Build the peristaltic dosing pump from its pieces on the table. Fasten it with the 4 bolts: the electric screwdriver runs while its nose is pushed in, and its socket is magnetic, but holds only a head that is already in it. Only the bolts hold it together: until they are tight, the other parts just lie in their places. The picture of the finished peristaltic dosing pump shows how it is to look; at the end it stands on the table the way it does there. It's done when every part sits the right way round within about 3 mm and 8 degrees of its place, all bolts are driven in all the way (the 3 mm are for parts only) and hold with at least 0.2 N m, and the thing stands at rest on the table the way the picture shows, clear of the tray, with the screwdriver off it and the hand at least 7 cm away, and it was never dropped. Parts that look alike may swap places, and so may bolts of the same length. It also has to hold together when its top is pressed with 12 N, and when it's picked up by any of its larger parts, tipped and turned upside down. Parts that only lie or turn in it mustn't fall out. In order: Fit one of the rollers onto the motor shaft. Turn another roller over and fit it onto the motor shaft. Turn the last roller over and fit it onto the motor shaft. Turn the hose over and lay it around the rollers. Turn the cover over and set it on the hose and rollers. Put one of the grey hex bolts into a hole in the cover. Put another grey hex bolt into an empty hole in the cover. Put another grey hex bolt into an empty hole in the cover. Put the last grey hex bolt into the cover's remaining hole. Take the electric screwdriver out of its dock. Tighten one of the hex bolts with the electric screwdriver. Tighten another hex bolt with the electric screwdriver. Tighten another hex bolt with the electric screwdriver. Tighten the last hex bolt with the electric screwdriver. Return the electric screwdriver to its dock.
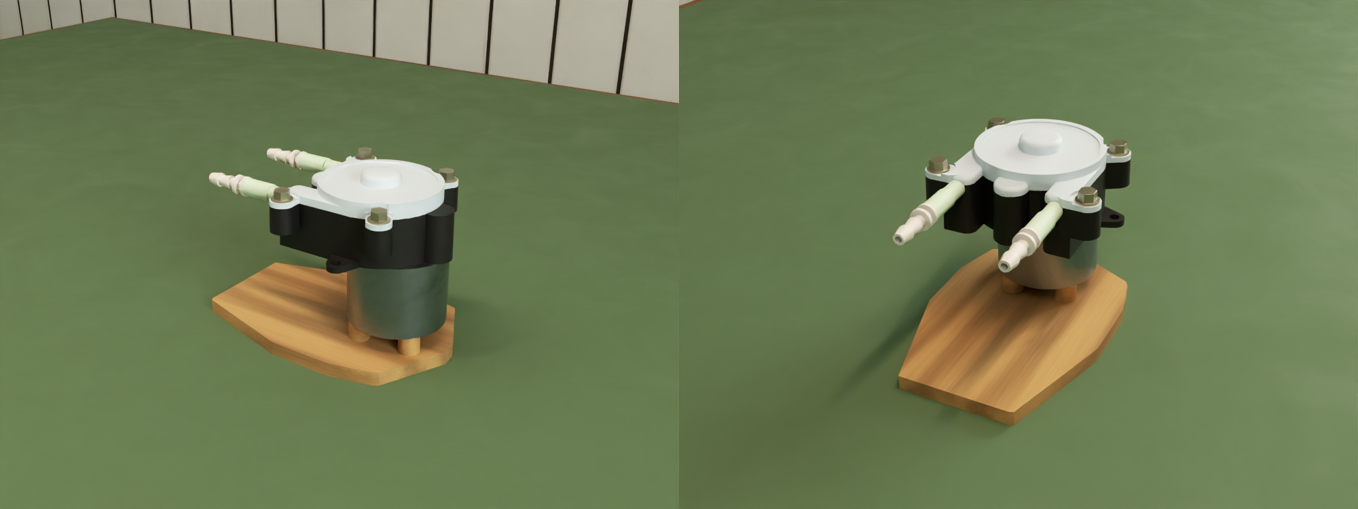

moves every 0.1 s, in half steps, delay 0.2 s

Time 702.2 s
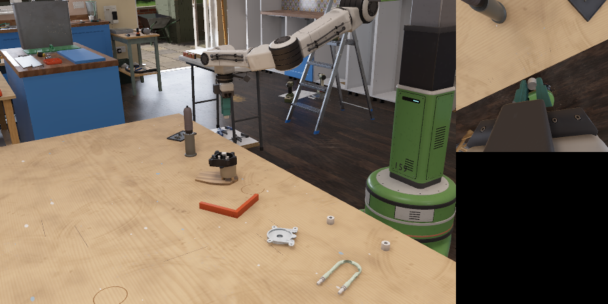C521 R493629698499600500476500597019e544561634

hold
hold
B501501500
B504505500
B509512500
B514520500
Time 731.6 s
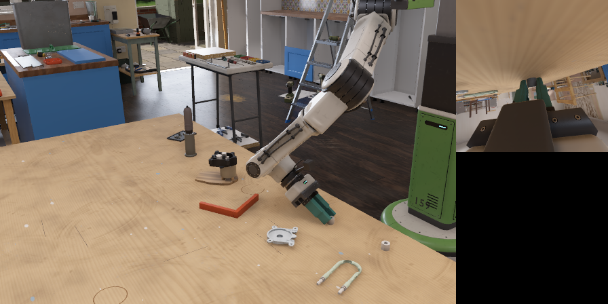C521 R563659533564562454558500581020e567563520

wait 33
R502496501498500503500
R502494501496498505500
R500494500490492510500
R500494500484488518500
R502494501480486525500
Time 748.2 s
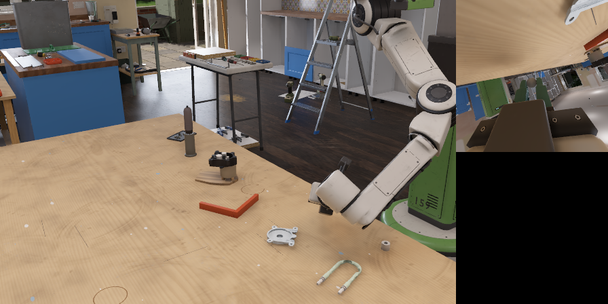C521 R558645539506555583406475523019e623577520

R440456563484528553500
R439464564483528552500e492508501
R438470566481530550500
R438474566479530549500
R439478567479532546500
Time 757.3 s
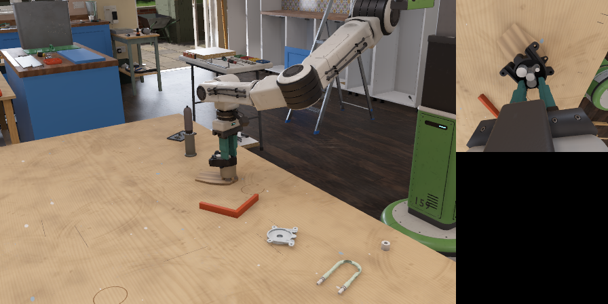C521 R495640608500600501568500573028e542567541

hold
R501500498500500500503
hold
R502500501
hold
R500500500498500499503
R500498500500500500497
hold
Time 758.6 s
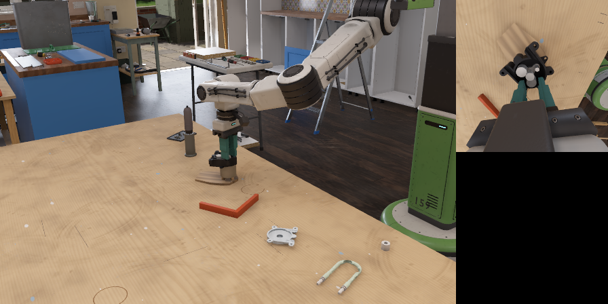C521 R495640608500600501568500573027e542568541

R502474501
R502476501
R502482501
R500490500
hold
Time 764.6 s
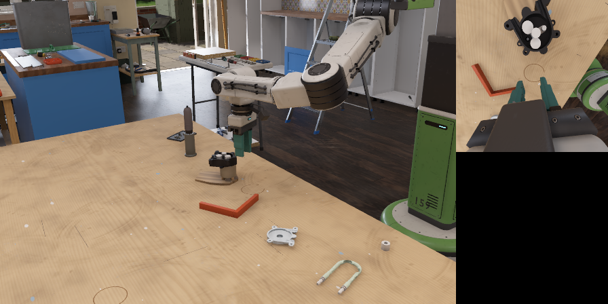C521 R508632592500600500553500585034e555565528

R557500408498470499500
R549500405500470497500
R544502404501470498500
R546504405500472500500e599484475
R551502406498474499500
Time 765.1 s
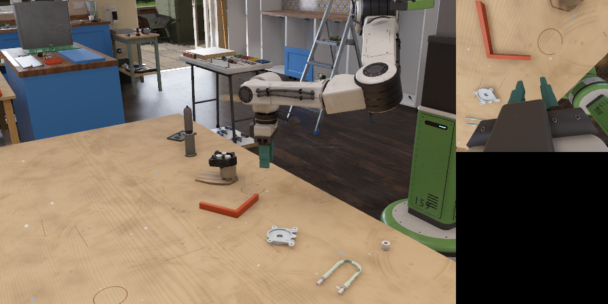C521 R523632570500600500531500595034e583563514

R557500408498474499500
R563500410500474500500
R569502411500474500500e605478502
R574506415500474500500
R578508423500472500500
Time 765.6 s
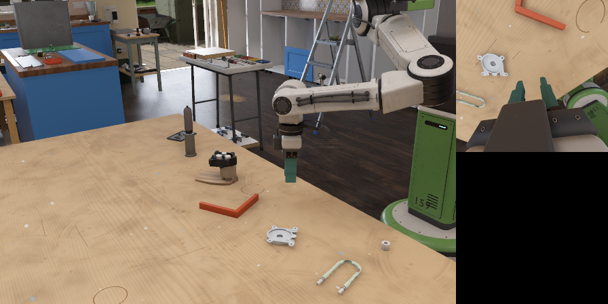C521 R537633545500600500506500600034e611559510

R585510430500472500500
R590510437498472499500
R592512438498472499500e591486534
R587516437500470500500
R581520432500470500500
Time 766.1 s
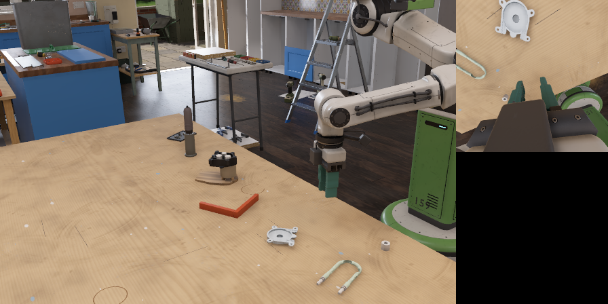C521 R559635525500600500481500598034e638556516

R570522430500472500500
R551518443500480500500
R531512463500488500500e514496508
R514506483498494499500
R505500494
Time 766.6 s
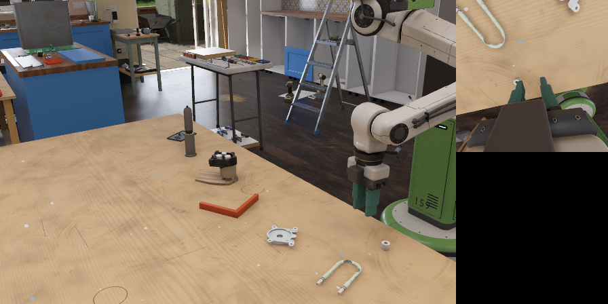C521 R579640507499600500456500590034e655555525

hold
hold
hold
R500500500
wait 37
R500502500
R504508498498498506500
R512516494492496514500
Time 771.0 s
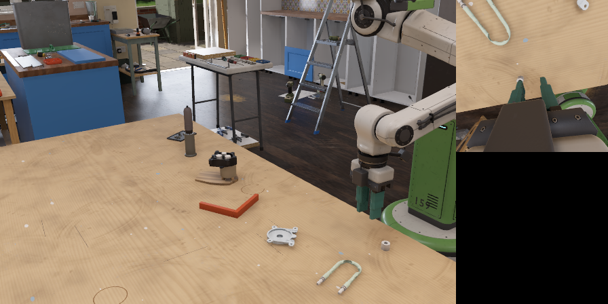C521 R580641506500600499455500589034e656554525

R525530486484494526500
R534542480480494535500
R538546478478494541500
R538542478479492539500
R529530484483494530500
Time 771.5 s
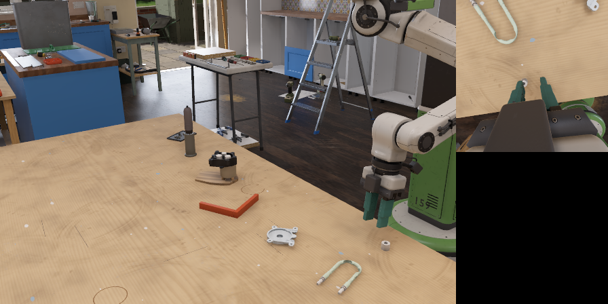C521 R584646504487599492452501588034e667560536

R519518491490496517500
R508508496494498508500
hold
hold
hold
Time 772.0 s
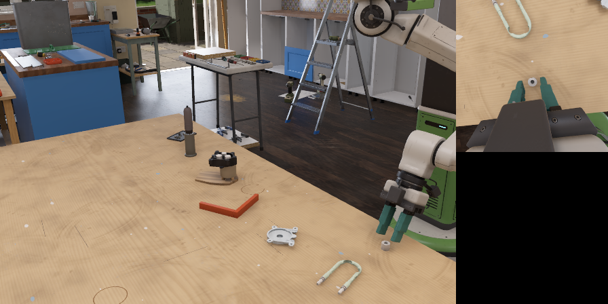C521 R591654500463590477448500585034e677569554

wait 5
R500502500
R499508502
R500516503
R500524503
R500524500
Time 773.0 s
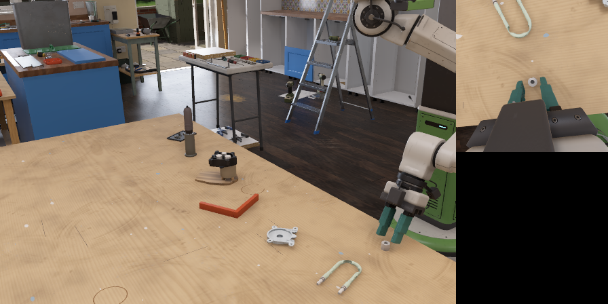C521 R591656500463590477448500585034e677569554

R500518500
R500510500
hold
hold
R500498500500500500466
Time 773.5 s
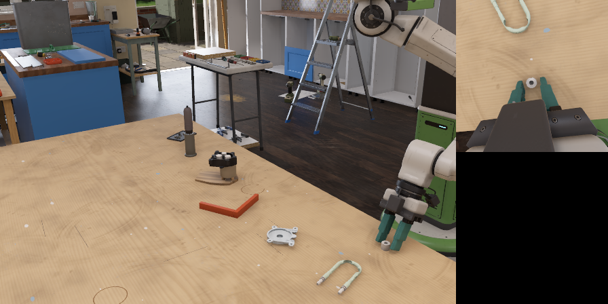C521 R591660500463590477448500585034e675572555

hold
hold
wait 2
R502500501
hold
hold
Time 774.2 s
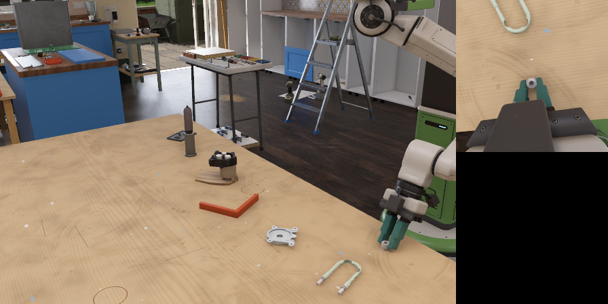C521 R591660500463590477448500585020e675572555

hold
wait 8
R499498502502500501500
R499496502504498501500
R500492503509494504500
R498492506517488507500
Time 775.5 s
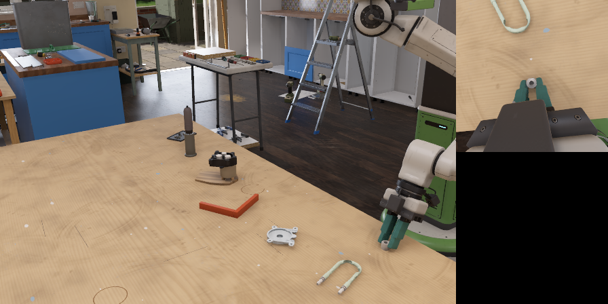C521 R591660500462590477448500585019e676572555

R497492508523482509500
R494494508530480509500
R494496508533480509500
R494496508533480509500
R495496511531478508500
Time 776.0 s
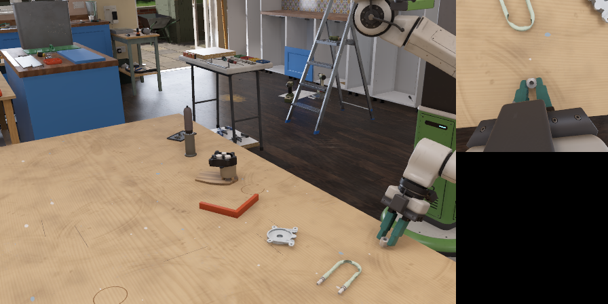C521 R591658502458590490437479575019e675572555

R495496511533478506500
R493498510534480505500e484502484
R494498508533480502500
R494498508533480502500
R494498508534480500500
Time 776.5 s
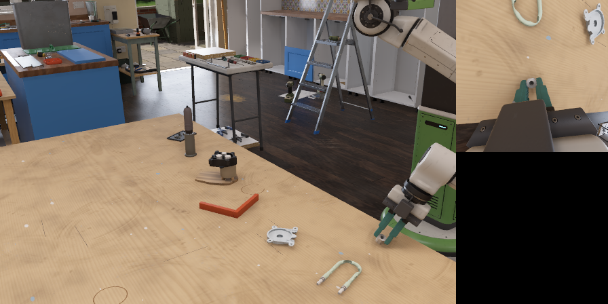C521 R589658504453588509426456551019e672575553

R496496509536482498500
R494496508536482498500
R494498508534482497500
R494498508535482496500
R494498508535482493500
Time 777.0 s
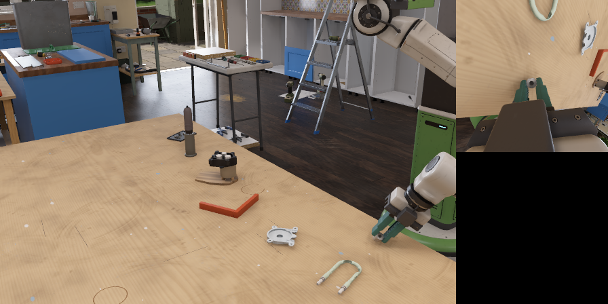C521 R588657506451583526420445524019e667576548

R494498508535482493500
R495500506535484493500
R495500506536484491500
R494500508534486490500e473502473
R494500508534486487500
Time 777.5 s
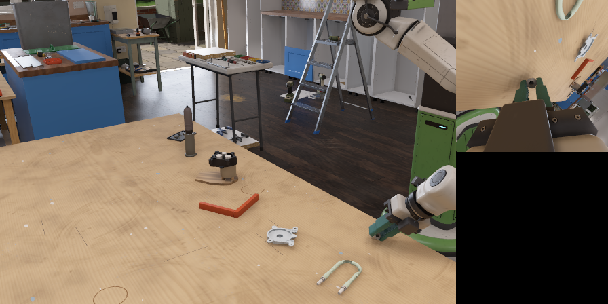C521 R586657508449574545415448490019e661578543

R495500506534486487500
R494500508535488488500
R494500508535488486500
R495500506534488483500
R495502506534490483500
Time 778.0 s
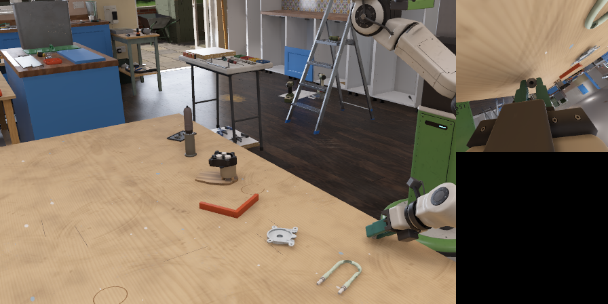C521 R585657510450563559414462467019e653580537

R494504508534492483500
R494504508532492483500
R495504506529494484500
R496504505524496488500
R498504503515498493500
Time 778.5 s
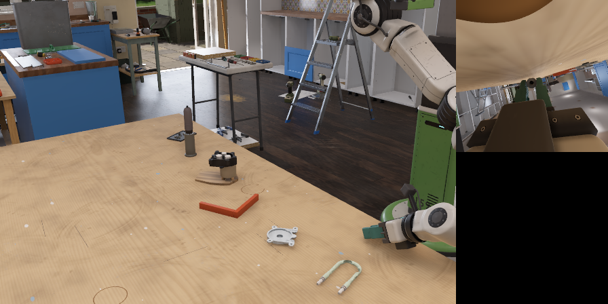C521 R583657512452550572414489451019e642583532

R499504502506498495515
R499502502501498498514
R500500500500500500500
hold
R500500500
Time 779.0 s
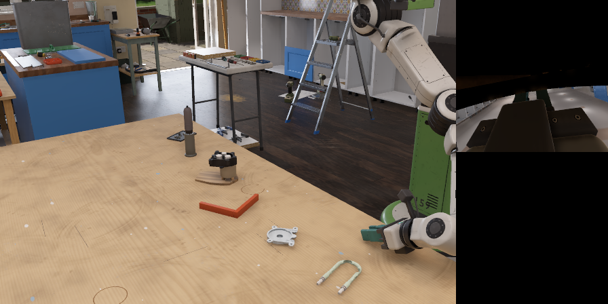C521 R583658512453544577415501448019e636586531

hold
hold
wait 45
R500496500
R500488500
R500480500497500500500e521482495
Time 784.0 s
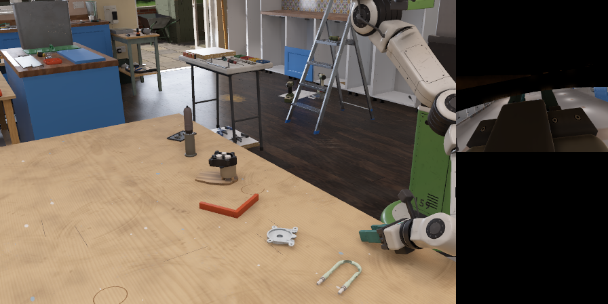C521 R583658512454544577415501448033e635586531

R498470503490504503500
R496466509483510507500
R494470515469516512500
R490478517457522516500
R488484521450528518500
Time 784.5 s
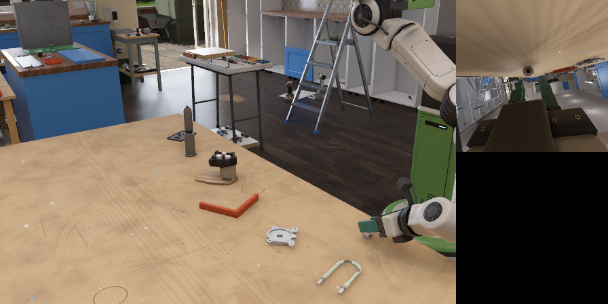C521 R582652514456550575412493453033e642581531

R486488522451530517500
R485490524452534515500e539468508
R485492524452536512500
R486492527453538511500
R486492527454540509500
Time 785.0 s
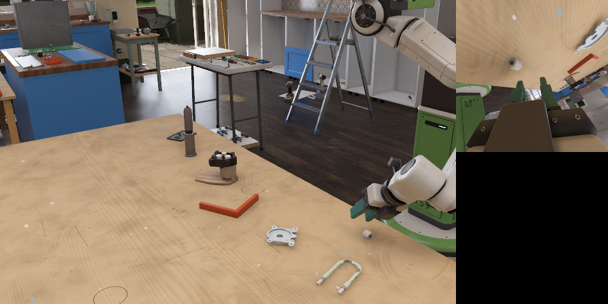C521 R579649519464572560407468483033e656573534

R487494525457542506500
R486496522458544504500e498462479
R482496514460546501500
R478498506460548498500
R472498497462548495500
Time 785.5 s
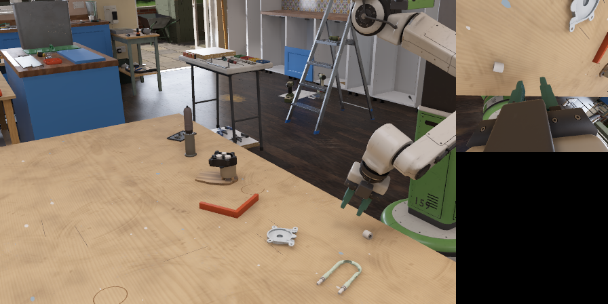C521 R575647525477590536413465533033e660564532

R468498489464548492500
R463498483467546491500
R464498484473542490500
R475498487480530490500
R484500491487518493500
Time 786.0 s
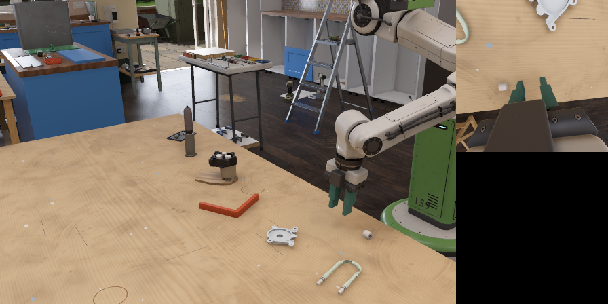C521 R566647524494599508439490579033e647556520

hold
R498500499
hold
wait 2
B500502500
B500509500
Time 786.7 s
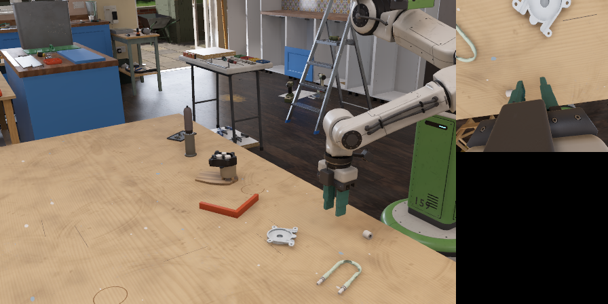C521 R563647522498600501448498586033e639553516

B500519500
B499527500
B499534499
B500541499
B500546499
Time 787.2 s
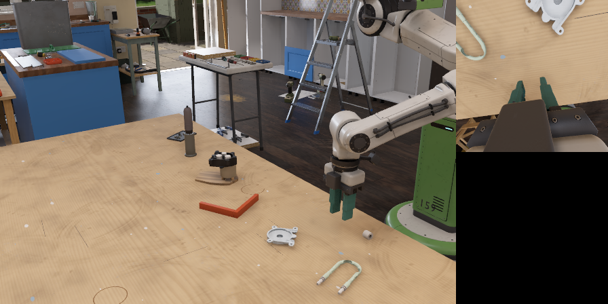C521 R567647515498600501448498586033e643554509

B499548499
B499547500
B499546500
B499542499
B499536499
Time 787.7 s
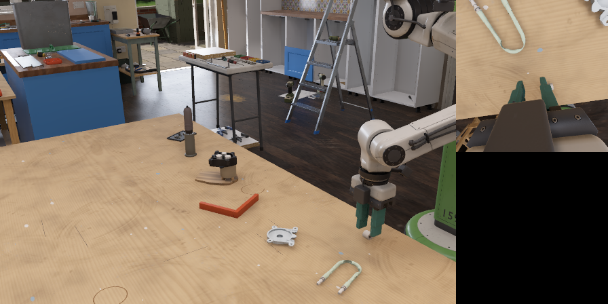C521 R579647494498600501449498586033e655554488

B500528500
B500519500
B500510500
hold
hold
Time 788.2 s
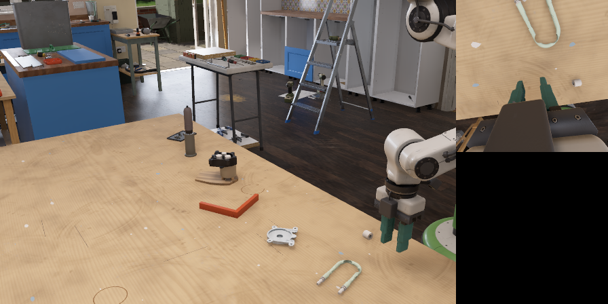C521 R588647479498600501449498586033e664554472

hold
hold
hold
hold
hold
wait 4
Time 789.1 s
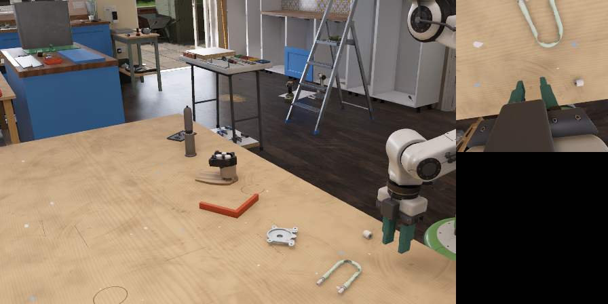C521 R588647479498600501449498586033e664554472

hold
R496500499497506498500
R487500498492514494500
R471500499484526488500
R458500500477538484500
R450500508475546480500
R447500519476550475500
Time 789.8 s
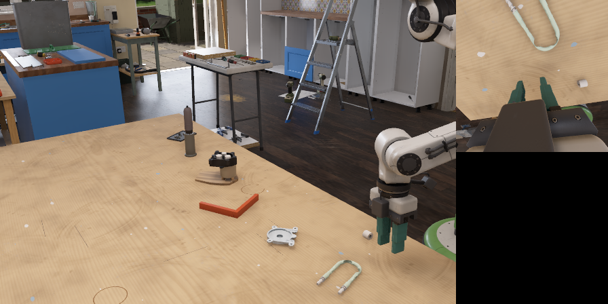C521 R584647478504600492461509592033e657552469

R449498530477550471500
R455498539476548468500
R462502549477546466500e348502516
R470506555480546463500
R486504561482544460500
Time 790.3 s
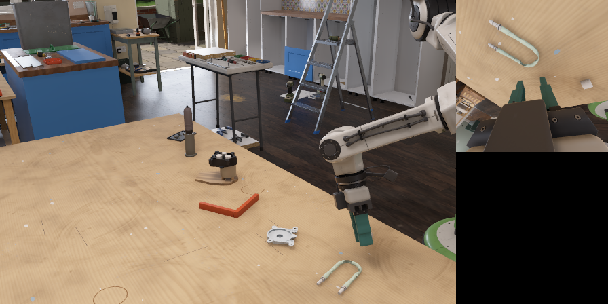C521 R571647485519592466510532594033e623551465

R502504566483542458500
R518506564484540454500
R527508559485538452500
R534510552488536452500
R542510545489534450500
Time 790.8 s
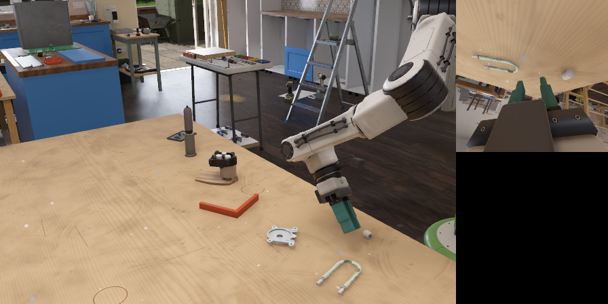C521 R570649501534574442557532575033e588556476

R544510534490530449500
R545510527491526451500e458540558
R535508520494518464500e466526547
R522506514496510478500
R511502505498504489500e486504517
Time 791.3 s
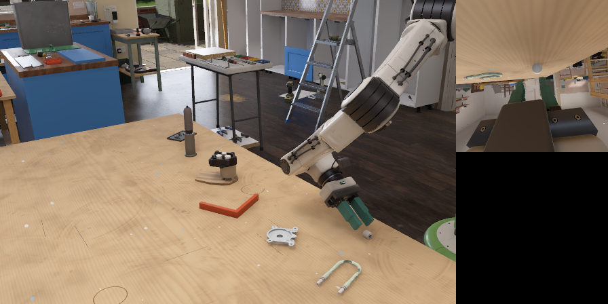C521 R581652511543551425585506553033e572567493

hold
R500500500
hold
hold
hold
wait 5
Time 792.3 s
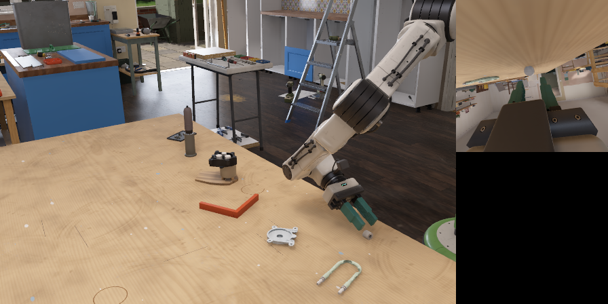C521 R583653512544547424586500550033e569569497

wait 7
R500502500
R500508500
R499516502
R499524502
R499526502
R500518500
R500510500
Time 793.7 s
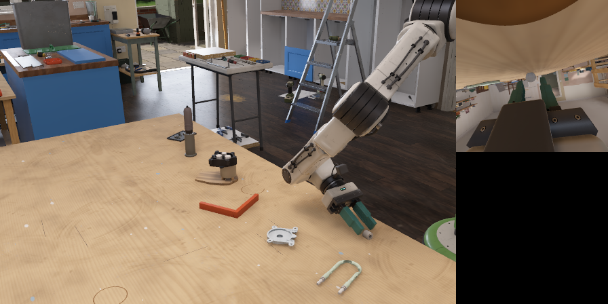C521 R583656513544547424586500550033e569571498

hold
hold
R500500500500500500467
hold
hold
hold
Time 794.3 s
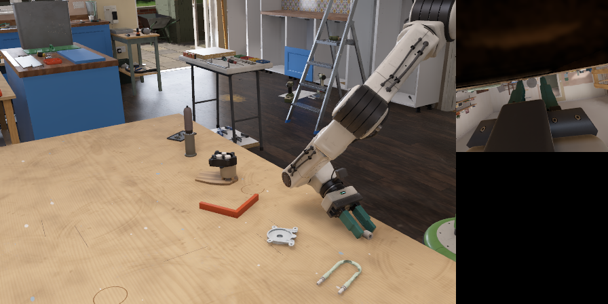C521 R583659513545547424586500550033e569573500

hold
hold
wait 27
R499492502
R495480504499498504500
R481462513498494513500e487474493
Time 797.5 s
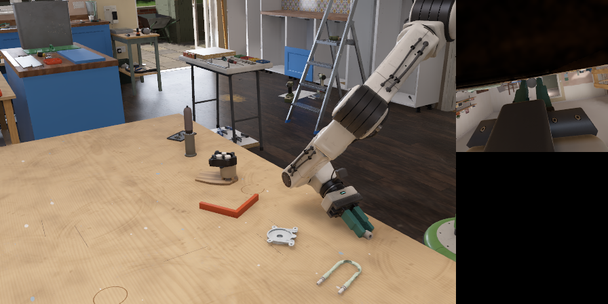C521 R583659513545547424586500550019e569573500

R465446524494490523500e467454505
R449440540491486533500e450442521
R437444553491484540500e445442532
R436448565491480547500e449448537
R443450572491476550500e451450544
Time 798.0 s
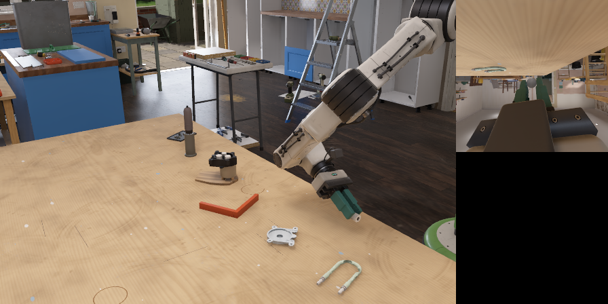C521 R574647519541552425580519557019e563564500

R449454574491474553500e456452547
R451458578491472553500e457454553
R446464582494470553500
R438470583495470551500e466470557
R433476583497470549500e463462569
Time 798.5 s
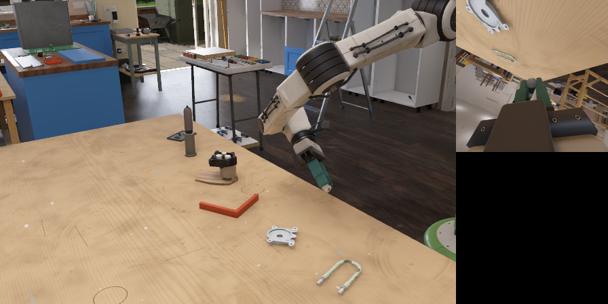C521 R559635539530563428547556569019e550551512

R432478584497470549500
R430482583499468549500e477484560
R429486582501466550500
R428490583502466548500
R429492582503466547500e486494561
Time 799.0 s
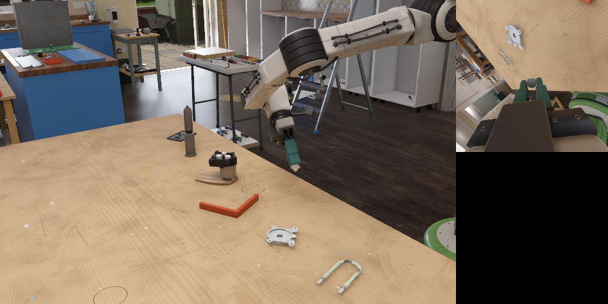C521 R541629561519572434497568573019e542544529

R429492582505466545500
R428492583506466546500
R428496583507464545500e495500565
R426498585508462543500
R427502588510460544500
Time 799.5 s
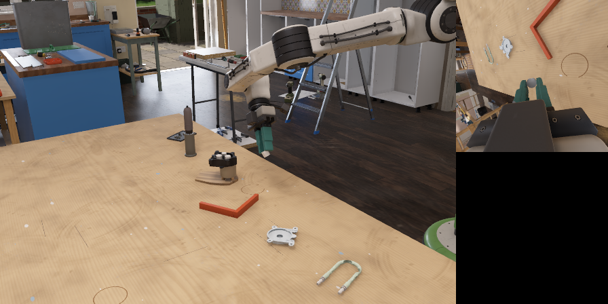C521 R522627583507580441447554566019e538543545

R426506589512460545500e503508578
R426510589513460544500
R425514587514460542500
R435522574513464537500
R446528557512472528500
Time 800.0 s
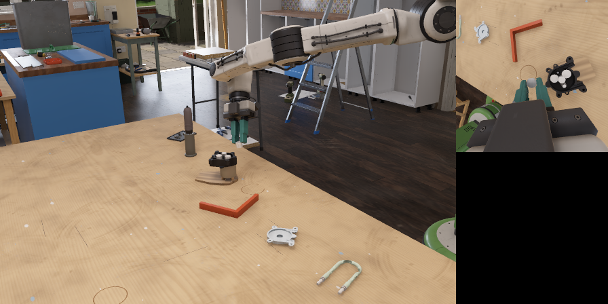C521 R502628607496586449411520542019e539545566

R465528534509482519500
R483522513
R494514501
hold
R500500500499500502500
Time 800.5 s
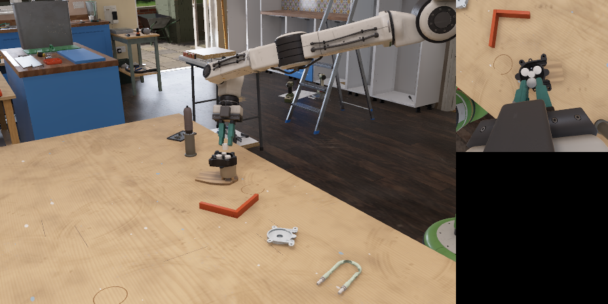C521 R492633617489588454403501524019e543551582

hold
R502498501500500500500
hold
hold
hold
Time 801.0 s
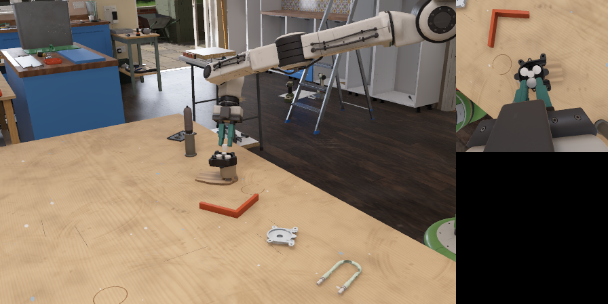C521 R492634617488588454403500525019e543551582

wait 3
R500500500
R502504501
R503506502500498500500
R502508501
R500510500
R500512497
R500512497
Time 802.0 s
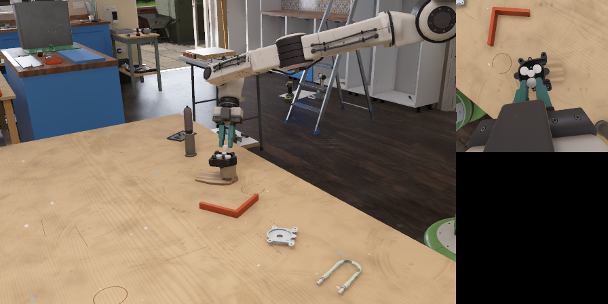C521 R492635618489588454403500524019e544552583

R500508497
hold
hold
hold
R501498498
R503498500
